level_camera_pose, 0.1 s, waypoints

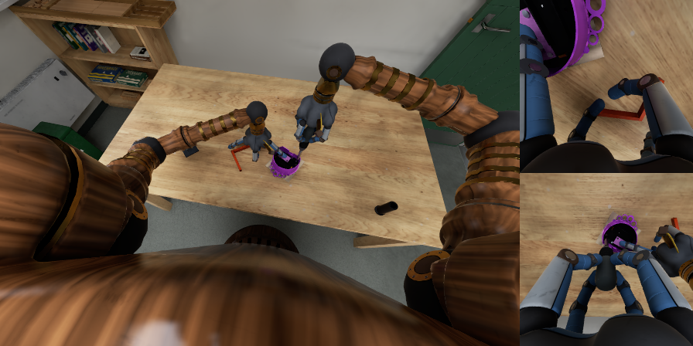R 187 554 426, -1 100 -1, -60 0 80, 30, tips 0 -24 178, 24 -1 178, 0 26 178, -26 -1 178. L -11 773 481, 0 100 -1, -18 0 -98, 15, tips 0 18 163, 139 0 163, 0 -17 163, -146 0 157. Base. Camera 828, 0 90 43, 100 0 0
R547639357499600499440500580030t500500500i500500500m500500500r500500500 L497693370500600499482500402015t500500500i500500500m500500500r500500500 B500500500

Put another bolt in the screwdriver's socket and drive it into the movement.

R549633361494600500431496572015t499521488i471501483m499472483r531498482 L494690371500600499482500402015i508500492
